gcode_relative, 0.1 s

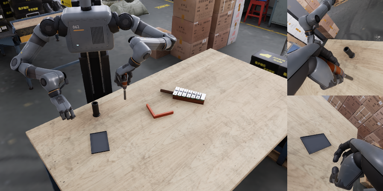R 500 -152 132, 0 0 -100, 86 50 0, 3, tips 17 33 107, 25 60 109, 6 44 75, -13 41 67. L 408 165 254, 2 0 -100, 10 99 1, 21, tips 19 -26 124, 25 -64 124, 6 -63 123, -14 -43 56. Base. Camera 1530 72 991, -79 14 -59, 18 98 -1

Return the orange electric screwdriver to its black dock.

T1 G91 G1 X0.0 Y0.0 Z0.0 A0.0 B0.0 C0.0 S2.4
T2 G91 G1 X-7.1 Y-19.9 Z0.9 A0.3 B-0.1 C-2.5 S6.1
